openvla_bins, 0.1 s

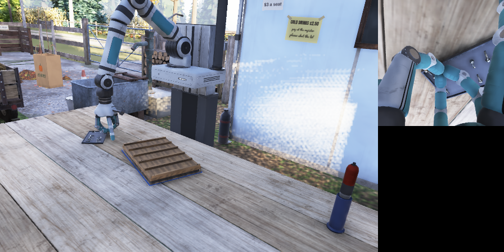R -408 28 1352, -5 94 34, -98 3 -22, 1, tips 0 -6 132, 102 -33 138, 7 6 134, -6 7 134, -102 -33 138. Base. Camera 1293, 5 -94 -34

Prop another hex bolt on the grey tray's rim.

129 131 128 128 128 128 1 128 128 128 128 128 128 128 128 128 128 128 128 128 128 128 128 128 128
